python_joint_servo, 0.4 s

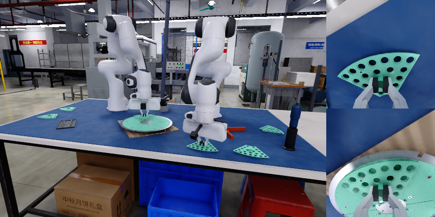R joints 37 15 11 155 -17 10 57, 303 -46 47, 1 0 -100, -14 99 0, 7. L joints 1 32 2 128 -3 20 -19, 593 331 20, 0 0 -100, -41 -91 0, 7. Camera 1406 326 380, -95 -21 -24, -22 97 1
right.servo_j([0.651, 0.269, 0.194, 2.700, -0.301, 0.183, 0.998])
right.gripper.move(0.007)
left.servo_j([0.009, 0.554, 0.037, 2.236, -0.053, 0.349, -0.331])
left.gripper.move(0.007)

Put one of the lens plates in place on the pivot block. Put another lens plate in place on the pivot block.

right.servo_j([0.659, 0.279, 0.186, 2.697, -0.309, 0.176, 1.004])
right.gripper.move(0.021)
left.gripper.move(0.000)
